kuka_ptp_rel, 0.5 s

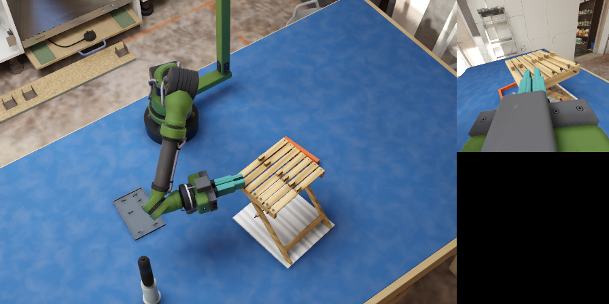R joints 14 41 -26 103 19 156 147, 411 -36 222, 27 96 2, 96 -28 2, 6. Camera 1139 -574 1605, -48 33 -81, 57 82 0

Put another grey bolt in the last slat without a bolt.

PTP_REL {A1 0.08, A2 0.04, A3 0.11, A4 -0.01, A5 0.00, A6 0.04, A7 -0.07}
GRIP(21.1)
